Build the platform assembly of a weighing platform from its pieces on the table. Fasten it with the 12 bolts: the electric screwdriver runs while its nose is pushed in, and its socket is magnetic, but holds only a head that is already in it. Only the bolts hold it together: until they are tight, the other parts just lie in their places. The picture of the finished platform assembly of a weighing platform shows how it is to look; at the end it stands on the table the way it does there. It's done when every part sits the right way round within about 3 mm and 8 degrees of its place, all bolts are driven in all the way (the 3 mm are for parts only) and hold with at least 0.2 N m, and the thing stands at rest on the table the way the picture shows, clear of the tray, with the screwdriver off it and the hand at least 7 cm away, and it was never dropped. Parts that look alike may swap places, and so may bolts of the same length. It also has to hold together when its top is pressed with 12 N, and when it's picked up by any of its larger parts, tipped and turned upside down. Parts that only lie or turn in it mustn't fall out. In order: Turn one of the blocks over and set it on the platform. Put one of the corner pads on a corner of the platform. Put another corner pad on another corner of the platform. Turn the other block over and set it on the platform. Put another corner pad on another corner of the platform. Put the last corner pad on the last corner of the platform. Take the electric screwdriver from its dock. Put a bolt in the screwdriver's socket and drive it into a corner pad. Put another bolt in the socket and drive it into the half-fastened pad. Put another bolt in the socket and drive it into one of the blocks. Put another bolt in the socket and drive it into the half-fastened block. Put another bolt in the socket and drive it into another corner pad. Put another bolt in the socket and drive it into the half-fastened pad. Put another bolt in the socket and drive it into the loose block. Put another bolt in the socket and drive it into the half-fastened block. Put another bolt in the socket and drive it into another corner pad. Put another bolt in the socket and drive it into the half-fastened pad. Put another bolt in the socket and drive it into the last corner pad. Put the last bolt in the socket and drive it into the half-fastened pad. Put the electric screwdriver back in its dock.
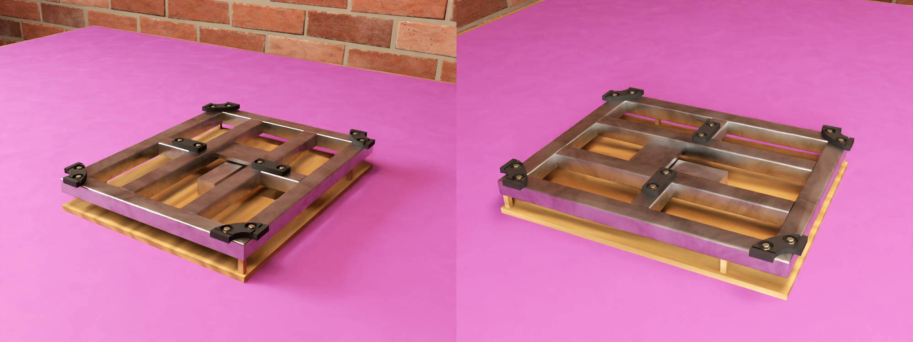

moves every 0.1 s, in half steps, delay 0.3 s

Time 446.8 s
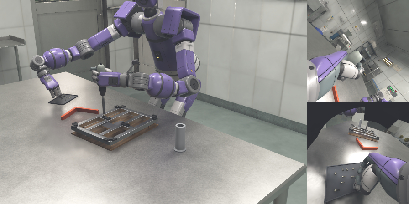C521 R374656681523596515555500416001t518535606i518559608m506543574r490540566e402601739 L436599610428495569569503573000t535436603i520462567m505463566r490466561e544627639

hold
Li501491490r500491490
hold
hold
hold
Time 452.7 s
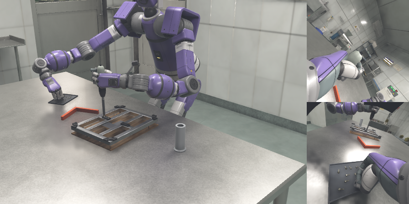C521 R376660682523596514554500416000t517539606i519553608m506543574r490540566e403603741 L436601610428495569569504573000t535436603i521462567m505463567r490466561e544627639

hold
Rm500500499
hold
hold
Li501491490
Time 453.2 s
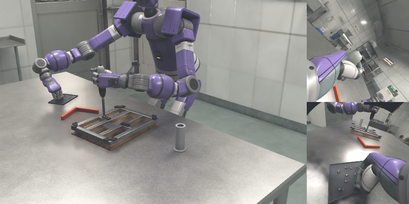C521 R376660682523596514554500416000t517539606i519552608m507543570r490541563e403604741 L436601610428495569569504573000t535436603i520462567m505463567r490466561e544627639

hold
hold
Lm501490492
hold
Lr500491491
hold
hold
Lm499490492
hold
hold
hold
Li500491491
Lr499491491
hold
hold
hold
Li501491490m500490493
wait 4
Lr499491490
Li502491490
L500502500
L500498500
L500496500
L500492500
hold
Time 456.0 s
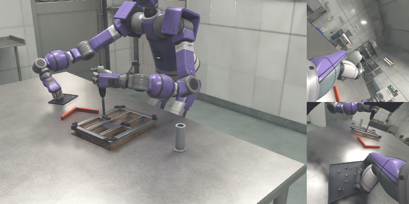C521 R376660682523596514554500416000t517539606i519552608m507543570r490541563e403604741 L436601610428495569569504573000t535436603i520462567m505463567r491466561e544627639

hold
hold
hold
hold
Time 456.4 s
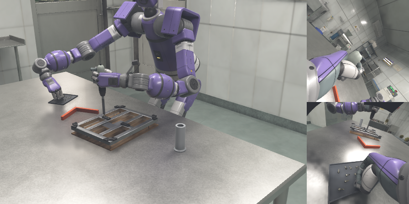C521 R376660682523596515555500416000t517539606i519552608m507543570r490541563e403604741 L436600610428495569569504573000t535436603i520462567m505463567r491466561e544627639

Li501491490
hold
Lm500490492
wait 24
Li500491491
hold
Lm499490493
Lr499491491
Li501491491
Lm500490493
hold
Li502491490
L500500500
L500502500
L500504500
L500506500m501490492
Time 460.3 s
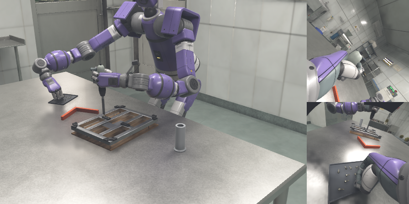C521 R376660682523596515554500416000t517539606i519552608m507543570r490541563e403604741 L436600610428495569569504573000t535436603i520462567m505462567r490466562e544627639

L498506500
hold
hold
L500498500
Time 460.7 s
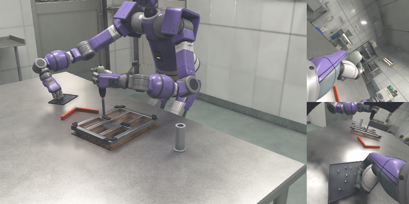C521 R376660682523596515554500416000t517539606i519552608m507543570r490541563e403604741 L436601610428495569569504573000t535436603i520462567m506463567r490466562e544627639

hold
Lr499491490
hold
Lm499490492
hold
R500492500 L500502500
R502476500e492490512 L500508502
R508454494504504496500 L500512502
